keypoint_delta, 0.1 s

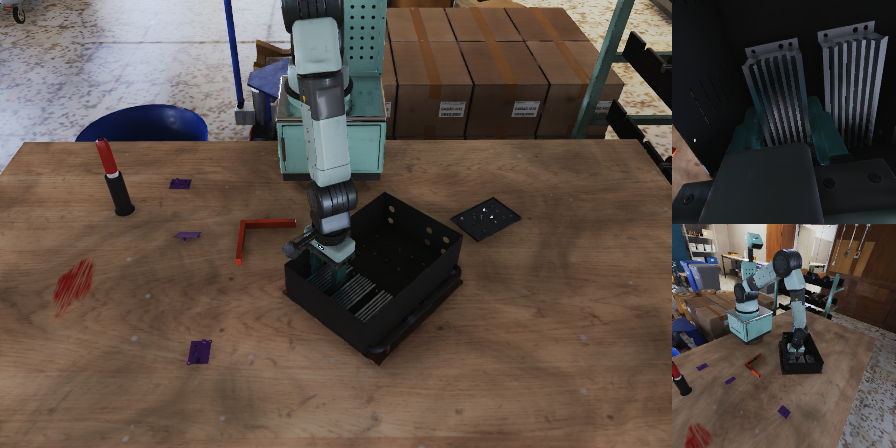R -18 840 761, -5 100 4, 73 6 -68, 46. Camera 897, 0 67 74, 100 0 0

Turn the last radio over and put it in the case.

R500501501506501494492499507
